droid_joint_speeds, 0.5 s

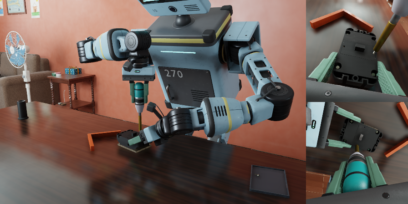R joints 118 12 -80 98 -89 100 60, 452 4 173, -2 -1 -100, 44 -90 0, 35. L joints 89 39 -79 93 -59 47 -71, 485 30 37, -13 -86 -50, -99 15 0, 74. Torso joints 365. Base. Camera 1237 604 414, -80 -55 -25, -57 82 -1

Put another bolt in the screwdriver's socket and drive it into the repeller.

[0.00, 0.01, 0.00, 0.01, 0.00, 0.00, 0.00, 1.00, 0.00, 0.00, 0.00, 0.00, 0.00, 0.00, 0.00, 0.42, 0.000, 0.000, 0.000, 0.000]
